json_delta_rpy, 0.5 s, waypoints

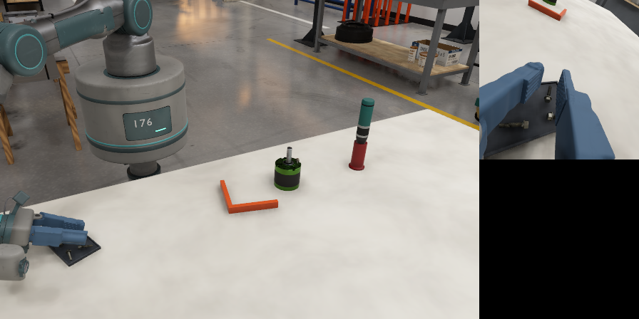R 510 -266 42, 16 92 -35, 99 -14 9, 22. Base. Camera 1274 -270 635, -77 40 -50, 46 89 1

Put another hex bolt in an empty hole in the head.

{"arm": {"position": {"x": 1.5, "y": 0.4, "z": -21.0}, "rotation": {"roll": -0.6, "pitch": 0.1, "yaw": 0.6}, "grip": 0.17}}
